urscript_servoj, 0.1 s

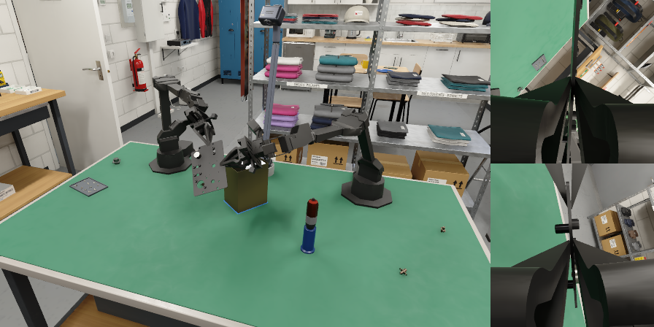R joints 48 3 87 -20 31 -36, 454 -84 1089, 70 52 -48, 64 -17 75, 2. L joints 35 31 57 58 48 -119, 510 -8 1056, 19 -91 -36, 65 -16 74, 2. Camera 1341 318 1507, -85 -26 -45, -29 96 0
servoj([0.8399, 0.0519, 1.5104, -0.3438, 0.5444, -0.6313]) # right
rq_move(248) # right
servoj([0.6163, 0.5369, 0.9874, 1.0201, 0.8419, -2.0717]) # left
rq_move(248) # left

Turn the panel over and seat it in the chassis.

rq_move(255) # right
rq_move(163) # left
